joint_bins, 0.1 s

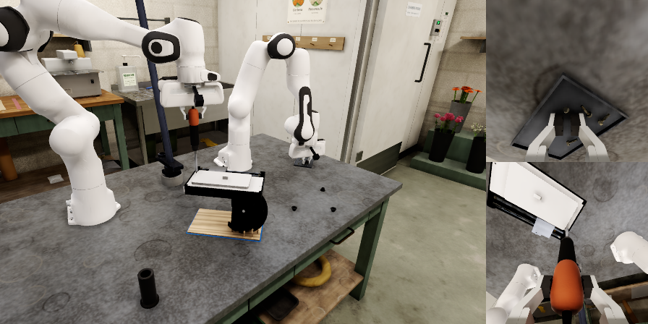R joints 61 -30 -10 137 -6 72 -106, 325 -62 401, 1 -1 -100, -34 -94 0, 34. L joints -49 20 -2 157 16 3 88, 271 665 16, 0 0 -100, -41 -91 0, 9. Camera 1133 -550 649, -69 60 -41, 65 76 2

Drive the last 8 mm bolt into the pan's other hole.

128 128 128 127 128 129 128 77 128 128 128 128 128 128 128 30
